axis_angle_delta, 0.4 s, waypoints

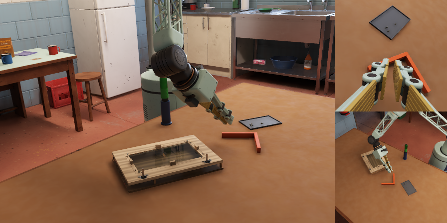R -3 -736 98, 66 18 -73, 48 -85 22, 11. Base. Camera -535 -1809 574, 26 90 -35, 95 -30 -5

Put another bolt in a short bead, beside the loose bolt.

position: 13.7 6.1 -2.4; rotation: 0.68 -0.65 -0.33 22.2
